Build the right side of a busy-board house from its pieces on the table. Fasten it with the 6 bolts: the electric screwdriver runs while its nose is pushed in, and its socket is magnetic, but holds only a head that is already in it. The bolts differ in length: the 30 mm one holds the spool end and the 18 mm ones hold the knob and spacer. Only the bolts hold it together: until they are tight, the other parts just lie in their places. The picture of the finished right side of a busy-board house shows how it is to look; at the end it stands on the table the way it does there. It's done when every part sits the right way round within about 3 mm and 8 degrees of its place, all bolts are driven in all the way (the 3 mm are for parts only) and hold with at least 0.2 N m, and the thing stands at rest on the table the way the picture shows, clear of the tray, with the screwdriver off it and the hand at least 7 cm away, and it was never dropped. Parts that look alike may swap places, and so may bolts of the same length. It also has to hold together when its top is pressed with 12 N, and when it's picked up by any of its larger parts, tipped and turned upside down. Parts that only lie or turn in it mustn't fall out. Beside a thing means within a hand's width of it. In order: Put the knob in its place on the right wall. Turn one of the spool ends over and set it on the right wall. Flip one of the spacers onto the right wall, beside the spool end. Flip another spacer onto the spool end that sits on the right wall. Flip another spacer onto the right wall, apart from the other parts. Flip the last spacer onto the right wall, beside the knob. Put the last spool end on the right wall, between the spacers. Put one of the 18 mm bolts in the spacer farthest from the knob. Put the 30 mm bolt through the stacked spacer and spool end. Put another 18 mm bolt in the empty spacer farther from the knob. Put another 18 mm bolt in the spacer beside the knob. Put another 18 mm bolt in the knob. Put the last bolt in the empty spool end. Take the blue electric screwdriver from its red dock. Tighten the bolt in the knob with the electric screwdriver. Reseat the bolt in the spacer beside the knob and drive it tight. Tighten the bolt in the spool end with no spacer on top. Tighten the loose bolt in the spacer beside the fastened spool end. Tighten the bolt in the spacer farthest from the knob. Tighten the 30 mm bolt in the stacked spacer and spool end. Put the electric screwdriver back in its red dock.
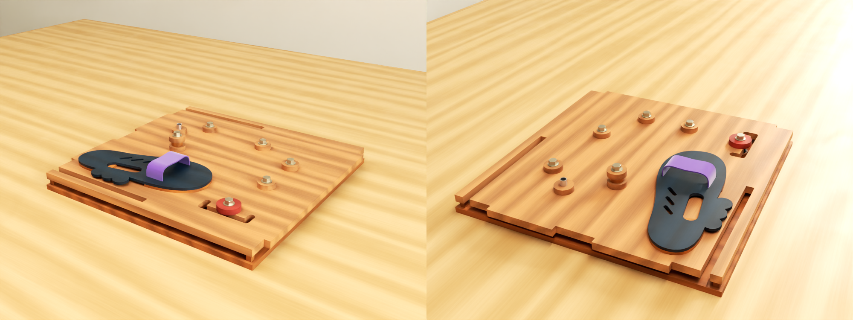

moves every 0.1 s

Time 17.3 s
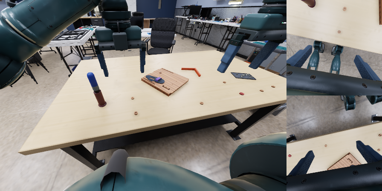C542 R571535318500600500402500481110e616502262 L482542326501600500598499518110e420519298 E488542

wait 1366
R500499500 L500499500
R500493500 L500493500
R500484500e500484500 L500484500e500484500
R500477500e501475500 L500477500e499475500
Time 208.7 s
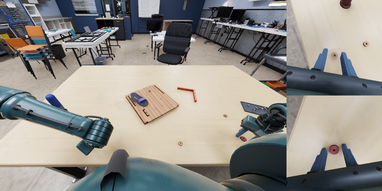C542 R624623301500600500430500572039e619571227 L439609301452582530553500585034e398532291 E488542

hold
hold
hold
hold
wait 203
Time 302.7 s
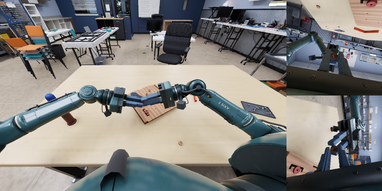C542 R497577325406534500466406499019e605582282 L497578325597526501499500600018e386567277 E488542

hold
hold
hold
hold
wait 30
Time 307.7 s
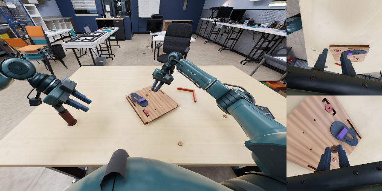C542 R516597371461592499408461501019e581565313 L436578322555583506486502599033e366541256 E488542

R507516534501501481500 L454502495498497517500
R507517536501501481500 L458500495499497514500
R507520534501500482500 L467499496499498510500
R506524530502500484500 L477499497499499506500
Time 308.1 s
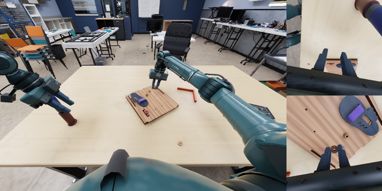C542 R520604386488599499401488502019e562557321 L419578320537593507482500598033e365539251 E488542

R505525523502500488500 L486500498500500503500
R503522513501500494500 L493500499
R502517505 L498500500500500501500
R501510501 L501500500
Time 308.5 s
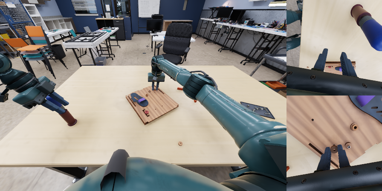C542 R522613392500600500400500502019e549555322 L415578320534594507481499598033e364539249 E488542

hold
R499501500500500500500
R499500500
hold
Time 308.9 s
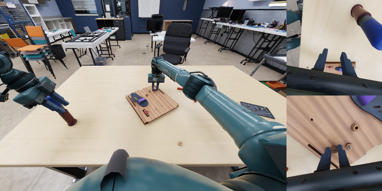C542 R522614392500600500400500502019e548555322 L415578320533594507482499598033e364539249 E488542

hold
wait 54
R500501500
R500504500
R500508500
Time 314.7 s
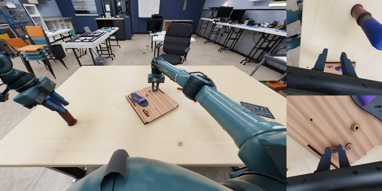C542 R522615392500600500400500502019e548555322 L415578320533594507482499598033e364539250 E488542

R500509500
R500507500
R500504500
R500503500
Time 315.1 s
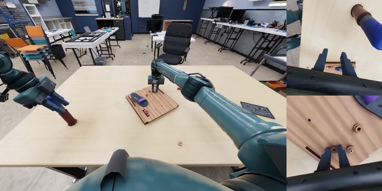C542 R522618392500600500400500502019e547556322 L415578320533594507482499598033e364539250 E488542

hold
hold
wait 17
R500501500500500500514
R500501500500500500513
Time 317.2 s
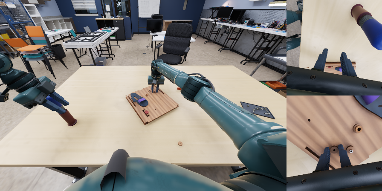C542 R522618392500600500400500502023e547557322 L415578320533594507482499598033e364539250 E488542

hold
hold
hold
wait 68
R500495500
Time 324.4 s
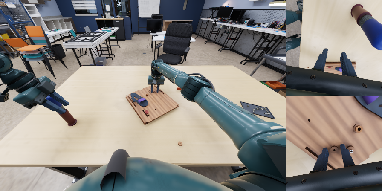C542 R522618392500600500400500502032e547557322 L415578320533594507482499598033e364539250 E488542

R500485500
R502473496
R506463487500498500500
R512465476500496500500
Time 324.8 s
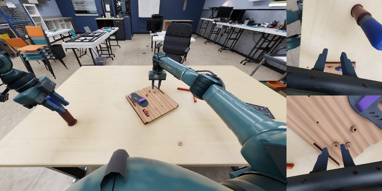C542 R523605388500600501400500500032e556554322 L415578320534594507482499598033e364539249 E488542

R516475465500496500500e552508492
R518484458499495500500
R520488455499494500500
R520491451499493500500 L500500500
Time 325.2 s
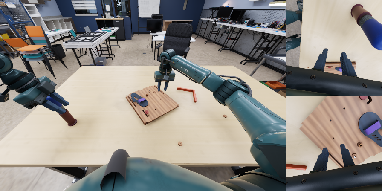C542 R531598370500600501400500492032e578558316 L415578320534594507482499598033e364539249 E488542

R519492449499493500500e546497481
R519493450499494500500 Le500497500
R518493454498495500500e534496480
R515494461498496500500 Le500496499
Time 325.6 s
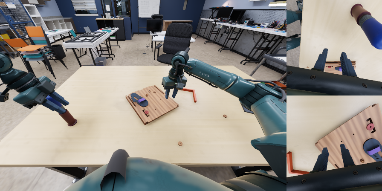C542 R538594349500600501401500483032e596555307 L415578320533594507482499598033e364538250 E488542

R511498473499497500500
R506497483
R503500491
hold
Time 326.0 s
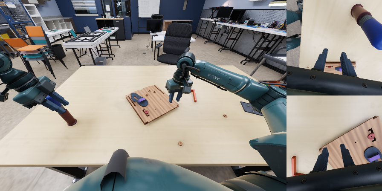C542 R541594343500600501402500481032e602555302 L415578320533594507482499598033e364537249 E488542

hold
hold
hold
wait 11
B500497499
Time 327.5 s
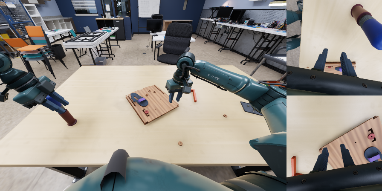C542 R541594343500600501402500481032e602555302 L415578320533594507482499598033e364537249 E488542

B500491496
B500484492
B500477488
B500472486
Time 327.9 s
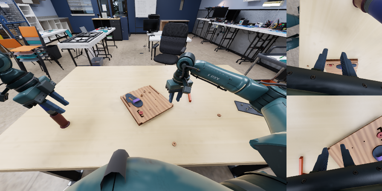C542 R541594343500600501402500481032e602555302 L415578320534594507482499598033e364537249 E488542

B500468485
B500467484
B500468484
B501470485
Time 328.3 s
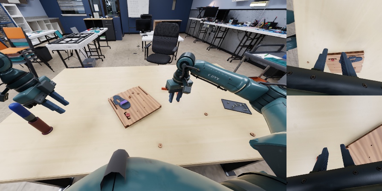C542 R540594343500600501402500481032e601555302 L415578320533594507482499598033e364537249 E488542

B501474487
B500479489
B500486493
B500494497
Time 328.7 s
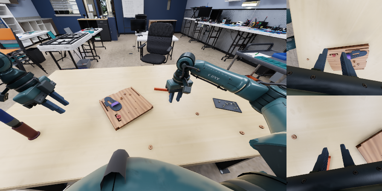C542 R540594343500600501402500481032e601555302 L415578320533594507482499598033e364537249 E488542

B500496498
B501492496
B502485492
B503478488
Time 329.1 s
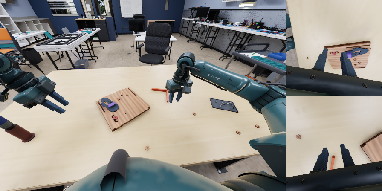C542 R541594343500600501402500481032e600555302 L415578320534594507482499598033e363537248 E488542

B503472486
B503468484
B503467483
B503468483
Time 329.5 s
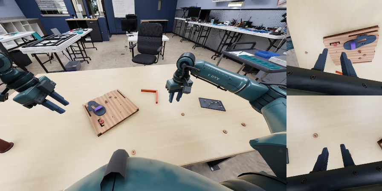C542 R540594343500600501402500481032e602555302 L415578320533594507482499598033e364537249 E488542

B503471485
B503475487
B503480490
B502487494
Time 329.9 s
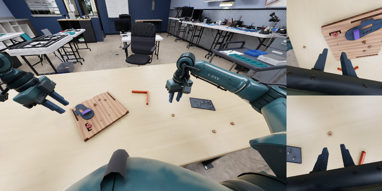C542 R540594343500600500402500481032e600555302 L415578320533594507482499598033e363537249 E488542

hold
hold
hold
hold
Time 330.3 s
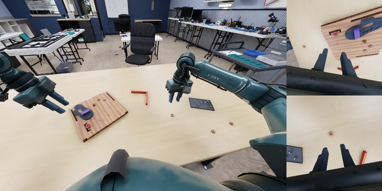C542 R541594343500600501402500481032e602555302 L415578320533594507482499598033e364537249 E488542

hold
hold
hold
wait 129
R499500500500500500505
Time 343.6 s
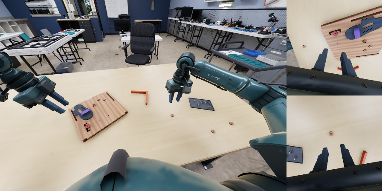C542 R540594343500600501402500481032e602555302 L415578320533594507482499598033e364537249 E488542

R493502498500498501500
R484504496500495502500
R472506492499491503497
R462507490499487505500
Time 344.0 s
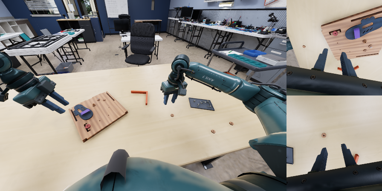C542 R531595341496600500404496472034e598557305 L415578320533594507482499598033e364537249 E488542

R459507489500484506500
R460506489500483507500
R465506488500483507500
R467507487501482508500
